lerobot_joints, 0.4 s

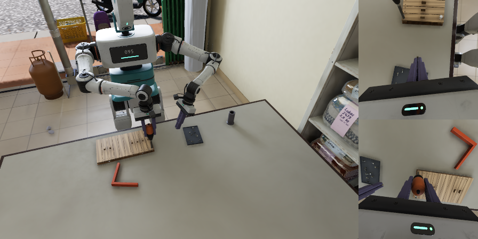R joints 87 2 -89 64 -93 89 -120, 517 26 902, 0 0 -100, 4 -100 0, 38. L joints 54 60 -67 110 -97 68 -32, 433 200 828, 8 -37 -92, -97 -25 2, 2. Torso joints 359. Base. Camera 1398 -36 1761, -73 18 -66, 26 97 -2
{"right_j1.pos": 86.9, "right_j2.pos": 1.5, "right_j3.pos": -89.4, "right_j4.pos": 63.7, "right_j5.pos": -93.1, "right_j6.pos": 89.2, "right_j7.pos": -119.8, "right_grip.pos": 29, "left_j1.pos": 53.9, "left_j2.pos": 60.2, "left_j3.pos": -67.4, "left_j4.pos": 109.6, "left_j5.pos": -97.0, "left_j6.pos": 67.9, "left_j7.pos": -31.5, "left_grip.pos": 1, "t1.pos": 358.8, "forward.pos": 0.0, "left.pos": 0.0, "turn_left.pos": 0.0}

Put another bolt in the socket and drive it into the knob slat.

{"right_j1.pos": 86.5, "right_j2.pos": 1.6, "right_j3.pos": -89.6, "right_j4.pos": 63.4, "right_j5.pos": -93.1, "right_j6.pos": 89.0, "right_j7.pos": -120.1, "right_grip.pos": 22, "left_j1.pos": 39.1, "left_j2.pos": 60.4, "left_j3.pos": -60.9, "left_j4.pos": 104.3, "left_j5.pos": -71.9, "left_j6.pos": 42.4, "left_j7.pos": -59.5, "left_grip.pos": 0, "t1.pos": 357.3, "forward.pos": 0.0, "left.pos": 0.0, "turn_left.pos": 0.0}
